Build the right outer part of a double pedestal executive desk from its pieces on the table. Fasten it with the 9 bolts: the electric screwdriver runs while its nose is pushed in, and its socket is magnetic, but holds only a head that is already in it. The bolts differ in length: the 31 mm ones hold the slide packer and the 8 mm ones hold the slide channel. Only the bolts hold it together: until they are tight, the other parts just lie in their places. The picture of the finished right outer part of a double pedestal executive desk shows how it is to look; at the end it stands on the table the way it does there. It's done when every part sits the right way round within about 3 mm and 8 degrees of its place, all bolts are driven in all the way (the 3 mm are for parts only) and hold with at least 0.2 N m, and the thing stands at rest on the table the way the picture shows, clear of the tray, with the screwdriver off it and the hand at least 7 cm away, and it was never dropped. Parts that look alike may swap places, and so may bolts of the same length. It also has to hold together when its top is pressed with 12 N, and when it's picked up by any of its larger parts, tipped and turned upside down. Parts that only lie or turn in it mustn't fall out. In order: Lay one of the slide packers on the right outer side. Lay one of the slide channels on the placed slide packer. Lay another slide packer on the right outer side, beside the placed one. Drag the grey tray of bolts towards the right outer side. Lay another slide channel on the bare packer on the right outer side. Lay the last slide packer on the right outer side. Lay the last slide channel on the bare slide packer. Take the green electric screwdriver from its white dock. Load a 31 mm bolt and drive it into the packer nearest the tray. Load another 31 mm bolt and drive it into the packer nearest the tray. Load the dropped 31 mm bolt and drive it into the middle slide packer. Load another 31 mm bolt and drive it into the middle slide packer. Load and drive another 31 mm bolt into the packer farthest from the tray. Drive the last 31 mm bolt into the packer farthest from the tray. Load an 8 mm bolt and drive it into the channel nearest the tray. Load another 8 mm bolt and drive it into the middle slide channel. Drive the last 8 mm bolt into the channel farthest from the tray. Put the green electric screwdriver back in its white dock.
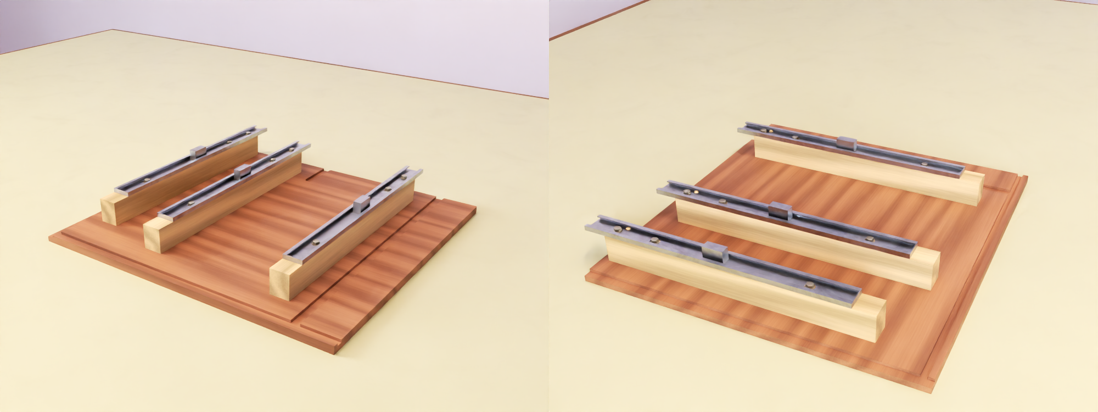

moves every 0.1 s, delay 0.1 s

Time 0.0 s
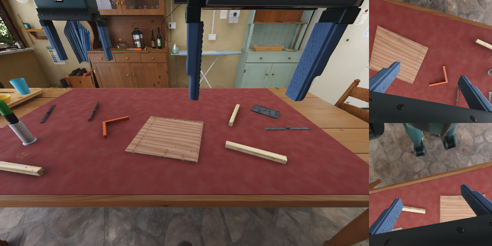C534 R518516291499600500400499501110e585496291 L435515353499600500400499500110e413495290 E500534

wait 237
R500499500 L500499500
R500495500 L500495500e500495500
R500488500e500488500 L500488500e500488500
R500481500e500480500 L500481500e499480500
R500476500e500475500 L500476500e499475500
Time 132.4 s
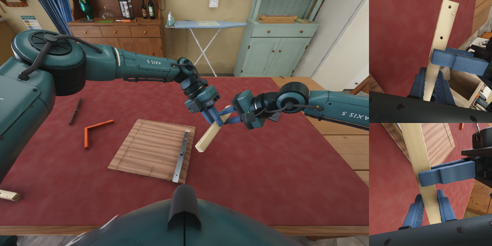C545 R533587347442570541442429540035e623538277 L529586338557571459557429458018e444524313 E500545

hold
hold
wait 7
R502498499
R504495497
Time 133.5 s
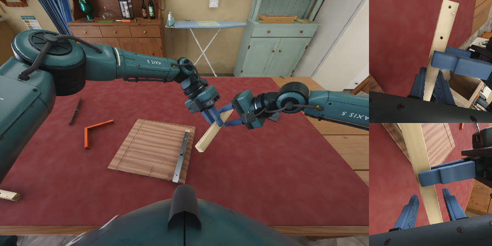C545 R533587347442570541442429540046e623538277 L529586338557571459557429458018e444524313 E500545

R509490494
R514486491 L499500500
R521483489 L497501500503502499500
R528482489500500499500 L495502500506505499500
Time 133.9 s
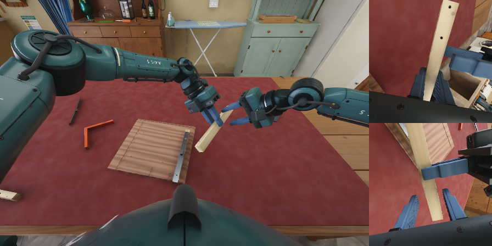C545 R540581343442570541442429540046e627537270 L529587338557571459556430456018e443524313 E500545

R531485489498500498500 L492504500509509498500
R531491490496501495500 L489507501512513497500
R527499490493501491500 L486509501515517497500
R522506489490501487500 L484510501518521497500
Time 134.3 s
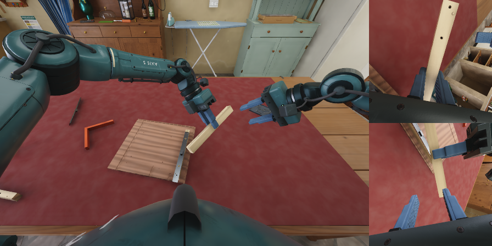C545 R553577338448577538437436544046e631535261 L524590338552576462543438435018e440524313 E500545

R518513489486502483500e495491513 L482511502519522497500
R514517489484503480500 L482511502518522497500
R512519488483503479500 L481511502517523498500
R512519488484503479500 L482511501516524498500
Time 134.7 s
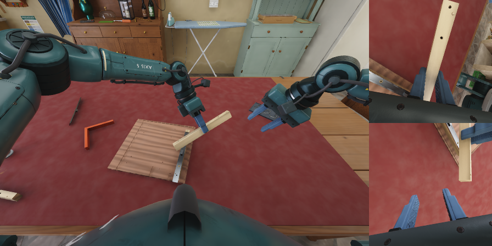C545 R560584333473594519426467559046e627532269 L516595338544584468513459410018e436524313 E500545

R512515490486503481500 L482511501516524498500
R509512491489502484500 L482511501516524499500e492497498
R506508494492501488500e490493516 L482511502515525499500
R504505496495501493500 L482510502514526500500
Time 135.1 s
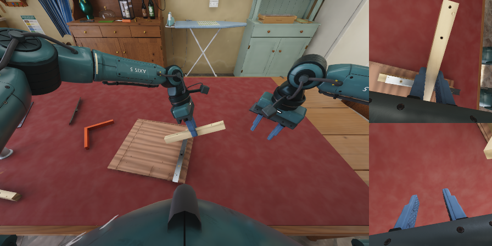C545 R564590329498600503423496564046e622530278 L508600339535590474476482405018e432523313 E500545

L482510502514526500500
R501502499500500499500 L482511502513525500500
R500500500 L482510502512526501500
L482511501511526502500
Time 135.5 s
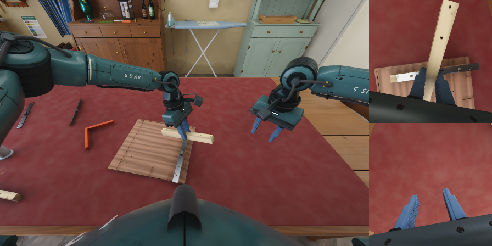C545 R565591329501600501424500565046e621530279 L500605340525595480440500420018e428524312 E500545

L482511501511526502500
L482511501510527502500
L483511502510527503500e497499499
L483512502509527504500
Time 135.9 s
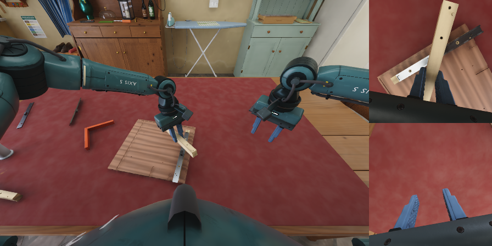C545 R565591329500600501424500565046e621529279 L492610341516598487413508452018e426524312 E500545

L484512502508528504500
L484513502508528504500
L484513502507527505500
L486513501506525505500
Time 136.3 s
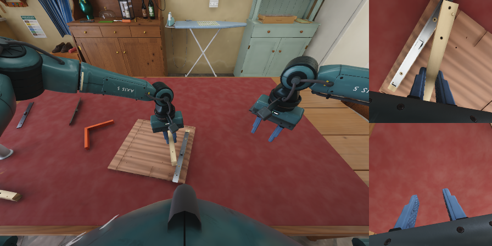C545 R565590329500600501424500565046e621529279 L485615342505600495400505494018e424526312 E500545

L489513501504520504500e502501500
L492513501503515503500
L496512500502509502500
L498510499501504501500
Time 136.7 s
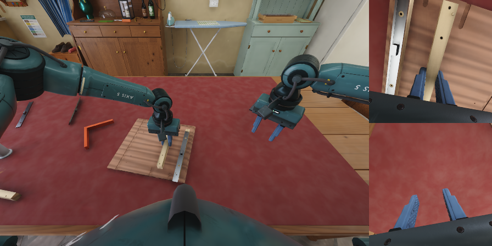C545 R565589329500600501424500565046e621529279 L481620342500600499402500518018e425526312 E500545

L499507500
L500504501500501500500
L501502500
hold
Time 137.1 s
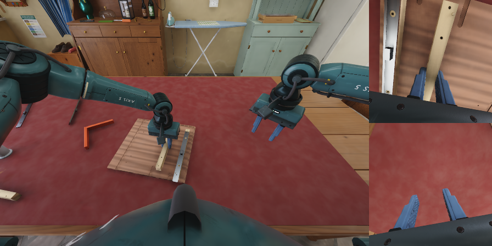C545 R565589329500600501424500565046e621529279 L481622342499600499402500520018e426527312 E500545

L500500500
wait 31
L500501501501500500500
L499502502
L499503501501500499500
